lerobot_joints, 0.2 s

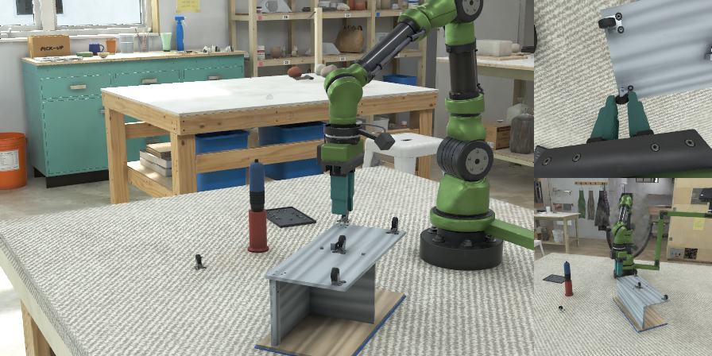R joints 9 2 11 122 -19 67 40, 311 14 161, 0 0 -100, 82 57 0, 19. Camera 1087 1149 540, -46 -85 -23, -88 48 -2
{"j1.pos": 8.6, "j2.pos": 1.5, "j3.pos": 11.3, "j4.pos": 121.6, "j5.pos": -18.6, "j6.pos": 66.6, "j7.pos": 39.9, "grip.pos": 20}

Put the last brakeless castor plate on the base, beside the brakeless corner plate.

{"j1.pos": 8.6, "j2.pos": 2.1, "j3.pos": 11.2, "j4.pos": 122.2, "j5.pos": -18.3, "j6.pos": 65.1, "j7.pos": 40.3, "grip.pos": 14}
